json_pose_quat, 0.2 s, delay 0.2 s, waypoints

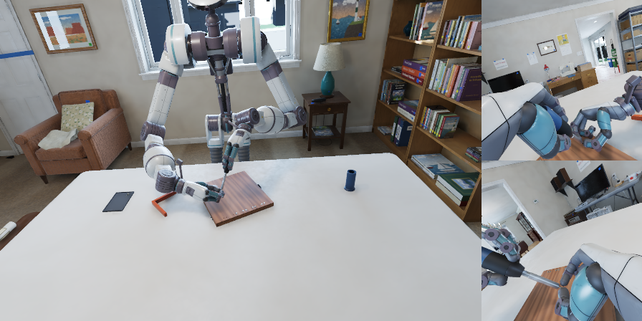R 589 20 65, -45 78 -44, 87 50 0, 0, tips 23 45 133, 27 71 135, 9 54 87. L 544 60 178, 36 -32 -88, -92 3 -39, 21, tips 22 -36 153, 33 -80 155, 9 -76 154. Base. Camera 1546 199 760, -87 -7 -49, -4 100 -9
{"right": {"position": [0.589, 0.020, 0.065], "rotation": [0.459, -0.425, -0.733, -0.266], "gripper": 0.000, "thumb": [0.023, 0.045, 0.133], "index": [0.027, 0.071, 0.135], "middle": [0.009, 0.054, 0.087]}, "left": {"position": [0.544, 0.060, 0.178], "rotation": [0.025, -0.651, 0.717, -0.248], "gripper": 0.021, "thumb": [0.022, -0.036, 0.153], "index": [0.033, -0.080, 0.155], "middle": [0.009, -0.076, 0.154]}, "base": [0.000, 0.000, 0.000]}

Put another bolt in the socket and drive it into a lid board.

{"right": {"position": [0.593, 0.016, 0.059], "rotation": [0.460, -0.419, -0.736, -0.265], "thumb": [0.024, 0.046, 0.133], "middle": [0.009, 0.054, 0.092]}, "left": {"position": [0.544, 0.059, 0.179], "rotation": [0.024, -0.651, 0.717, -0.246], "gripper": 0.006, "thumb": [0.027, -0.069, 0.141], "index": [0.030, -0.057, 0.147], "middle": [0.009, -0.067, 0.150]}}
